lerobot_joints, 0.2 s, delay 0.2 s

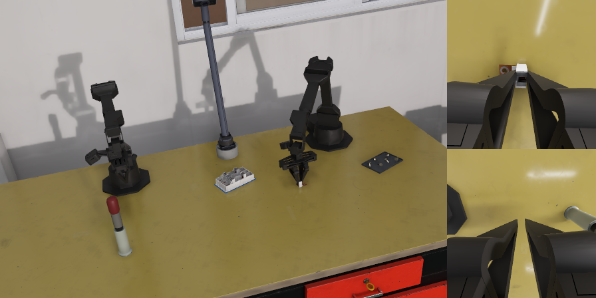R joints 3 -12 110 0 82 91, 354 -453 188, 0 0 -100, 100 4 0, 9. L joints 41 17 106 0 56 -129, 363 209 29, 1 0 -100, 16 -99 0, 12. Camera 1875 -343 1095, -86 15 -49, 23 97 -10
{"right_j1.pos": 3.2, "right_j2.pos": -11.7, "right_j3.pos": 109.8, "right_j4.pos": 0.1, "right_j5.pos": 81.9, "right_j6.pos": 90.7, "right_grip.pos": 14, "left_j1.pos": 40.9, "left_j2.pos": 17.4, "left_j3.pos": 105.7, "left_j4.pos": -0.4, "left_j5.pos": 56.3, "left_j6.pos": -129.5, "left_grip.pos": 18}

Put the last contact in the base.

{"right_j1.pos": 3.2, "right_j2.pos": -11.7, "right_j3.pos": 109.8, "right_j4.pos": 0.1, "right_j5.pos": 81.9, "right_j6.pos": 90.7, "right_grip.pos": 14, "left_j1.pos": 40.9, "left_j2.pos": 16.2, "left_j3.pos": 105.0, "left_j4.pos": -0.3, "left_j5.pos": 58.2, "left_j6.pos": -129.6, "left_grip.pos": 2}
